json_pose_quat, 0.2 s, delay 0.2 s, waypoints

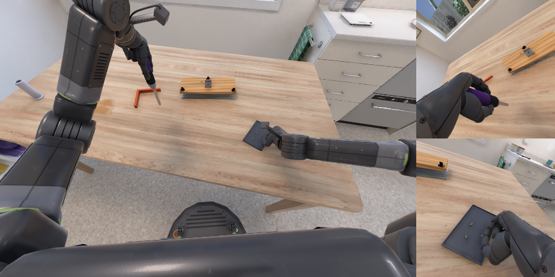R 426 -283 12, 20 24 -95, 79 -61 1, 0, tips 17 39 106, 19 51 108, 6 44 66, -10 42 59, -21 41 54. L 563 171 276, -4 3 -100, -99 -12 4, 23, tips 15 -26 124, 23 -64 125, 6 -64 125, -10 -43 56, -22 -42 51. Base. Head -3 53. Camera 108 -5 557, 53 -3 -85, -6 -100 0
{"right": {"position": [0.426, -0.283, 0.012], "rotation": [0.064, -0.886, -0.436, -0.144], "gripper": 0.000, "thumb": [0.017, 0.039, 0.106], "index": [0.019, 0.051, 0.108], "middle": [0.006, 0.044, 0.066], "ring": [-0.010, 0.042, 0.059], "little": [-0.021, 0.041, 0.054]}, "left": {"position": [0.563, 0.171, 0.276], "rotation": [0.002, 0.747, -0.664, -0.028], "gripper": 0.023, "thumb": [0.015, -0.026, 0.124], "index": [0.023, -0.064, 0.125], "middle": [0.006, -0.064, 0.125], "ring": [-0.010, -0.043, 0.056], "little": [-0.022, -0.042, 0.051]}, "base": [0.000, 0.000, 0.000], "head": [-0.059, 0.922]}

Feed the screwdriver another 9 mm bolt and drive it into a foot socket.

{"right": {"position": [0.428, -0.260, 0.012], "rotation": [0.065, -0.882, -0.443, -0.145], "thumb": [0.018, 0.041, 0.105], "index": [0.020, 0.049, 0.106], "middle": [0.006, 0.044, 0.067], "ring": [-0.010, 0.040, 0.061]}, "left": {"position": [0.545, 0.153, 0.274], "rotation": [0.067, 0.752, -0.656, 0.011], "gripper": 0.008, "thumb": [0.017, -0.049, 0.117], "index": [0.022, -0.053, 0.122], "middle": [0.006, -0.054, 0.121]}, "base": [0.000, 0.001, 0.000]}
